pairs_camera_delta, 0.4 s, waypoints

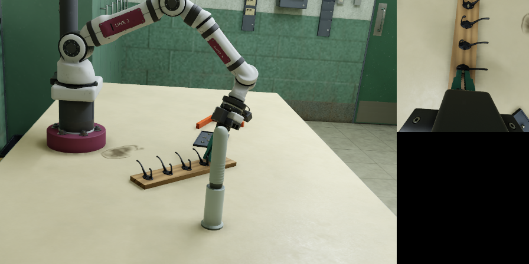R 30 69 1304, -42 91 -2, -64 -28 71, 6. Camera 1252, 8 -95 -31

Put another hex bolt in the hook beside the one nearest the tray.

position x=-1 y=+3 z=-1 grip=-6
